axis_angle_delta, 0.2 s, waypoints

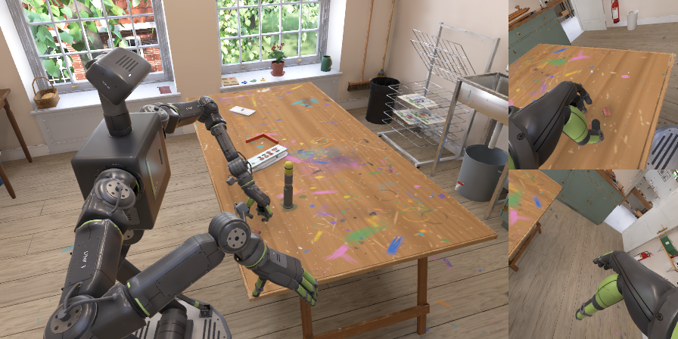R 444 -377 321, 0 0 -100, 100 0 0, 96, tips 15 -12 123, 21 106 124, 4 106 125, -13 107 122, -28 104 102. L 388 170 49, -12 -29 -95, -92 38 0, 21, tips 17 -22 107, 17 -72 108, 7 -43 74, -10 -40 66, -22 -39 59. Base. Camera 397 -891 980, -1 84 -55, 100 -1 -3

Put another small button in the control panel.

right position: 0.0 0.0 0.0; rotation: 0.99 -0.02 0.17 0.1
left position: -0.3 -2.2 -1.6; rotation: -0.16 0.15 -0.98 0.8; gripper: 2.1; thumb: 0.0 0.0 -0.1; index: 0.0 0.0 0.0; middle: 0.0 0.0 -0.1; ring: 0.0 0.0 -0.1; little: 0.0 0.0 -0.1
base: -0.1 0.0 -0.1
